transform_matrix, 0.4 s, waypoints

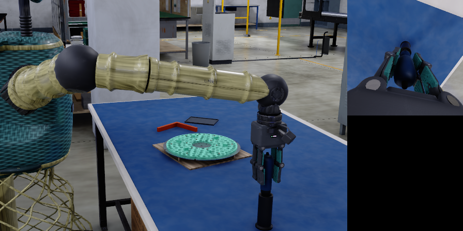R 766 -670 157, 1 0 -100, -99 -15 -1, 34. Base. Camera 370 -1765 646, 12 95 -27, 99 -13 0
matrix: 0.154 -0.988 0.013 0.766 -0.988 -0.154 0.001 -0.670 0.001 -0.013 -1.000 0.157; gripper: 0.034
base: 0.000 0.000 0.000

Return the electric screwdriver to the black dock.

matrix: 0.154 -0.988 0.013 0.766 -0.988 -0.154 0.004 -0.670 -0.002 -0.013 -1.000 0.154; gripper: 0.024
